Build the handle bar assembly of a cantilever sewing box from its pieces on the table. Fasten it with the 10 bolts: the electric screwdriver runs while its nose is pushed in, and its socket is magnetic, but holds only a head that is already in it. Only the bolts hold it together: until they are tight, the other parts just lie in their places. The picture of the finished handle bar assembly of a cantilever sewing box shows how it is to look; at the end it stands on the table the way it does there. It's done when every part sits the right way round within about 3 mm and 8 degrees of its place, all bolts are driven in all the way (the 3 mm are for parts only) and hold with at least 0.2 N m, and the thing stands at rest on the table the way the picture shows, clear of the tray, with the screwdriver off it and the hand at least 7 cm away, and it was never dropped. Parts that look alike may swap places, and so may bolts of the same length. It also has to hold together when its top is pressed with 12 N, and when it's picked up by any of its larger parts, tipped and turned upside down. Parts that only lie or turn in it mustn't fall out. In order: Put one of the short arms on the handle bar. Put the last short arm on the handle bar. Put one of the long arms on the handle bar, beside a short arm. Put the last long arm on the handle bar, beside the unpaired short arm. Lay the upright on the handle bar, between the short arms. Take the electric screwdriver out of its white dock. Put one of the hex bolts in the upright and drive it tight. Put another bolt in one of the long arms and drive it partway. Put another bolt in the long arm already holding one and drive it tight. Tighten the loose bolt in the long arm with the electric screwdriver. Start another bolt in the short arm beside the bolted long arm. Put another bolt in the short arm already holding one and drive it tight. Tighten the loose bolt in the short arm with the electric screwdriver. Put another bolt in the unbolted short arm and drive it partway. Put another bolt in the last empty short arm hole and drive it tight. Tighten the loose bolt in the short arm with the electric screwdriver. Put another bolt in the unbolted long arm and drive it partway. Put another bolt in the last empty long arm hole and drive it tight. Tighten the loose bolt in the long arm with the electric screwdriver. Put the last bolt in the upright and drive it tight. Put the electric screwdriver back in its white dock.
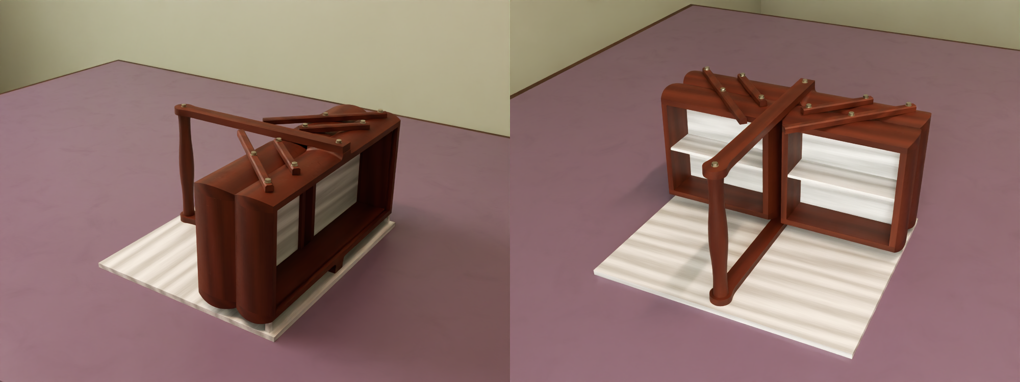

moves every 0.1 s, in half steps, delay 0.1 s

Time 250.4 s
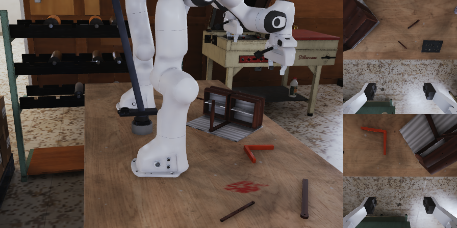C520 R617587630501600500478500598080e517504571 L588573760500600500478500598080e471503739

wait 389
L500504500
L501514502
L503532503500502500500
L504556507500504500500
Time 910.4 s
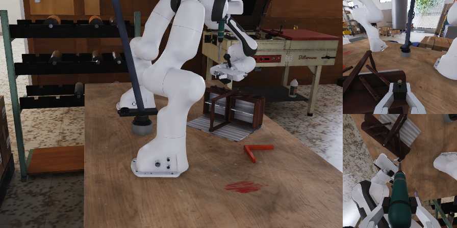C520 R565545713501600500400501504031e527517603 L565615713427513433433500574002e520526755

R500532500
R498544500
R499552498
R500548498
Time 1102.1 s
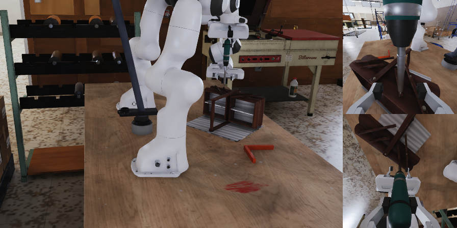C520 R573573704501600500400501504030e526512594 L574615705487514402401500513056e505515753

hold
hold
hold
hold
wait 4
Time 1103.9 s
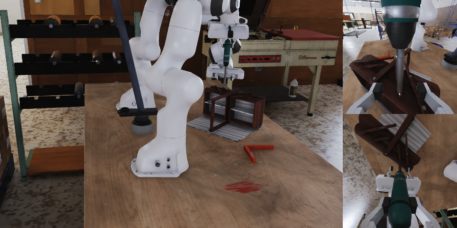C520 R574574704501600500400501504030e526512594 L574615705487514402401500513056e505515753

hold
R500504500
hold
hold
hold
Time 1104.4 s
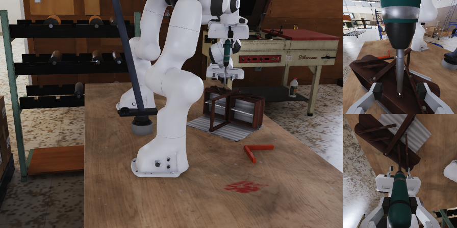C520 R574574704501600500400501504030e526512594 L574615705487514402401500513056e505515753

hold
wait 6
R500500498
R500496498
R500494500
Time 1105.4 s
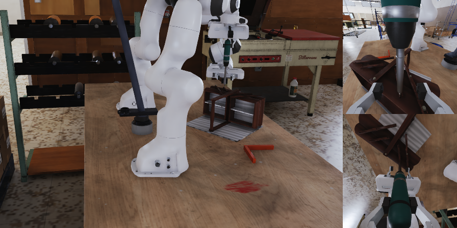C520 R574574704501600500400501504030e526512594 L574615705487514402401500513056e505515753

hold
hold
hold
hold
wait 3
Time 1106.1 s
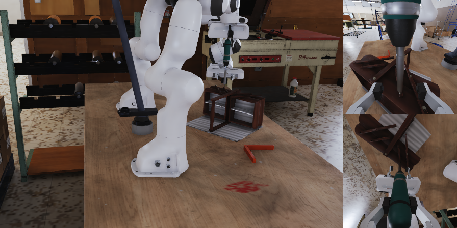C520 R574573704501600500400501504030e526512594 L574615705487514402401500513056e505515753

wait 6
R498498500
R496498501
hold
R498500500
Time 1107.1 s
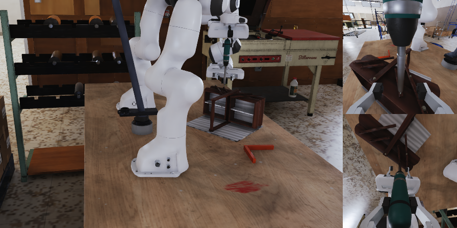C520 R573573704501600500400501504030e526512594 L574615705487514402401500513056e505515753

R500502500
R500504500
R500504500
R500504500
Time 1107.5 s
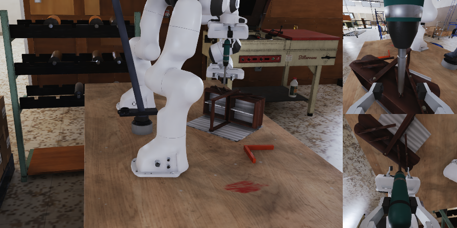C520 R573574704501600500400501504030e526512594 L574615705487514402401500513056e505515753

R500506500
hold
hold
hold
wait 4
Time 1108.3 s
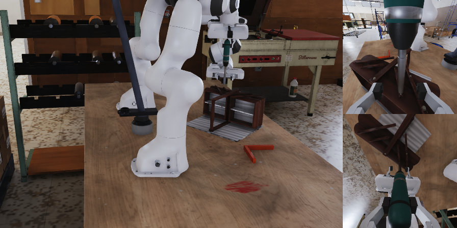C520 R573574704501600500400501504030e526512594 L574615705487514402401500513056e505515753

hold
hold
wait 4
R500500498
R500496498
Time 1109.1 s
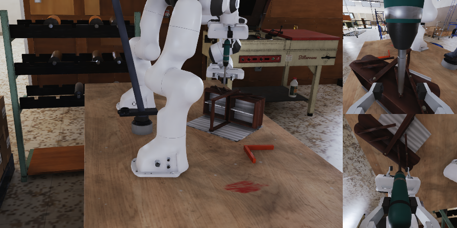C520 R573574704501600500400501504030e526512594 L574615705487514402401500513056e505515753

R500494500
hold
hold
hold
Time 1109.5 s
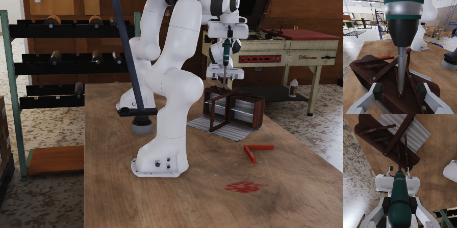C520 R573573704501600500400501504030e526512594 L574615705487514402401500513056e505515753

hold
hold
hold
hold
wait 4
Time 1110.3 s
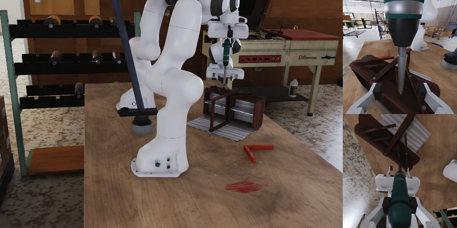C520 R573573704501600500400501504030e526512594 L574615705487514402401500513056e505515753

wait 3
R496496499
R494496499
R492496498
R490498498
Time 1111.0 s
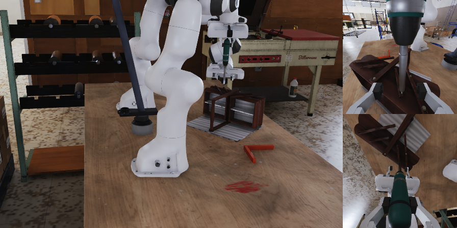C520 R572573704501600500400501504030e526511593 L574615705487514402401500513056e505515753

hold
hold
hold
hold
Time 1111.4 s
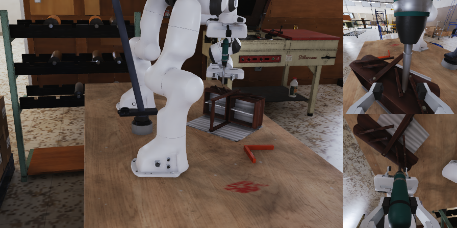C520 R571573704501600500400501504030e525511593 L574615705487514402401500513056e505515753

hold
hold
hold
hold
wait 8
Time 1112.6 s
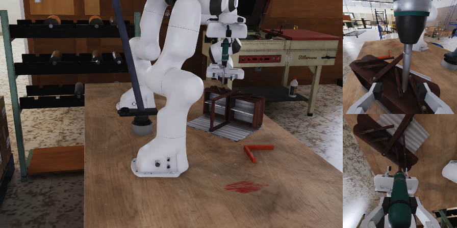C520 R571573704501600500400501504030e525511593 L574615705487514402401500513056e505515753

hold
hold
hold
hold
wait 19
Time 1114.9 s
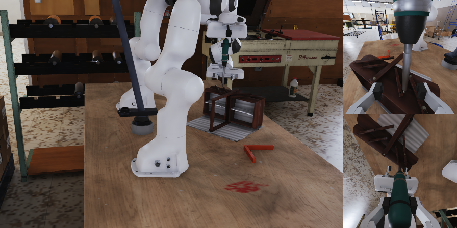C520 R571573704501600500400501504030e525511593 L574615705487514402401500513056e505515753

hold
hold
hold
hold
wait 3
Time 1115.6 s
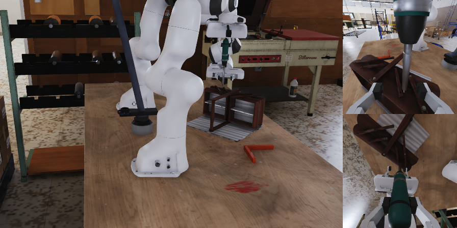C520 R571573704501600500400501504030e525511593 L574615705487514402401500513056e505515753

hold
hold
hold
hold
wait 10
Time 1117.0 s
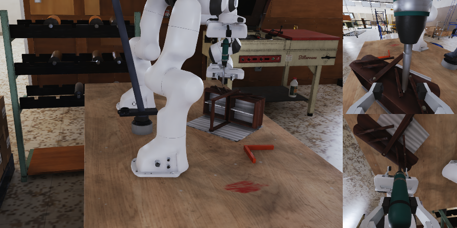C520 R571573704501600500400501504030e525511593 L574615705487514402401500513056e505515753

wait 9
R504498501
R508500502
R512502503
R510502502
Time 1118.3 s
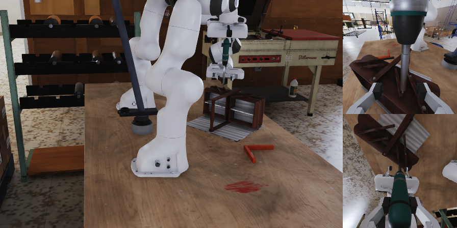C520 R572573704501600500400501504030e525511593 L574615705487514402401500513056e505515753

hold
R502500500
R500502500
R500504498
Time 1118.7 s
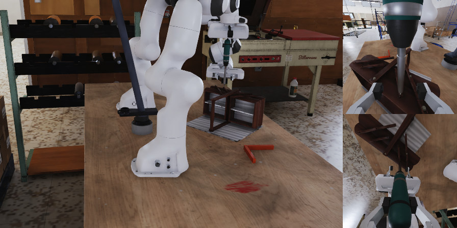C520 R573573704501600500400501504030e526512594 L574615705487514402401500513056e505515753

R500504498
R500504500
hold
hold
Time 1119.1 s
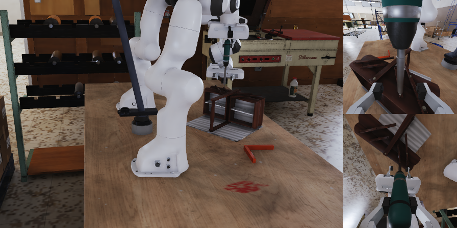C520 R573574704501600500400501504030e526512594 L574615705487514402401500513056e505515753

hold
hold
hold
hold
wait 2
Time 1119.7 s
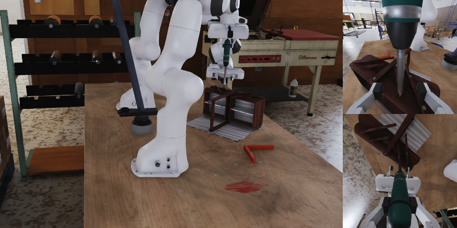C520 R573574704501600500400501504030e526512594 L574615705487514402401500513056e505515753

hold
hold
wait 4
R500498498
R500494498
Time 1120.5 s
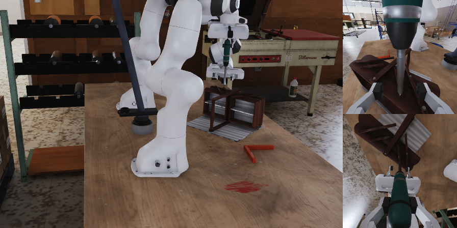C520 R573574704501600500400501504030e526512594 L574615705487514402401500513056e505515753

R500494500
hold
hold
hold
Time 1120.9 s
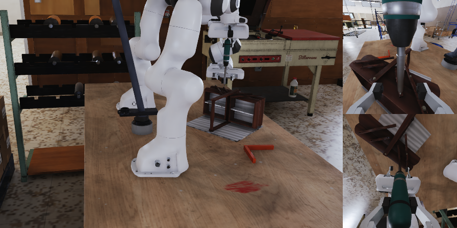C520 R573573704501600500400501504030e526512594 L574615705487514402401500513056e505515753

hold
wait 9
R500498498
hold
R500500498
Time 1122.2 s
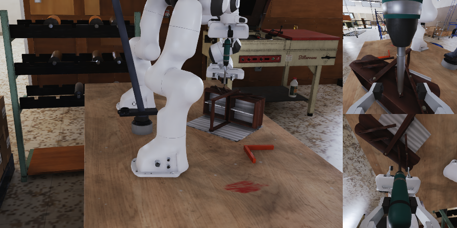C520 R573573704501600500400501504030e526512594 L574615705487514402401500513056e505515753

R500502500
R500502500
R500504500
R500504500
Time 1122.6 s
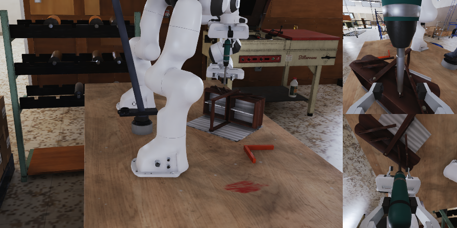C520 R573574704501600500400501504030e526512594 L574615705487514402401500513056e505515753

R498504500
hold
hold
hold
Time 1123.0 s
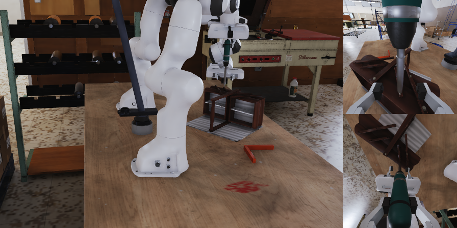C520 R573574704501600500400501504030e526512594 L574615705487514402401500513056e505515753

R500506498
hold
hold
R500504500
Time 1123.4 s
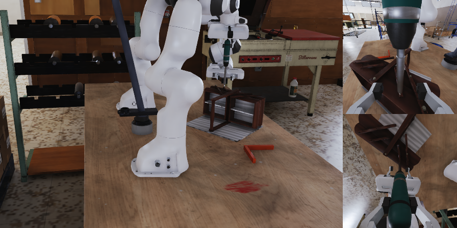C520 R573574704501600500400501504030e526512593 L574615705487514402401500513056e505515753

hold
hold
hold
hold
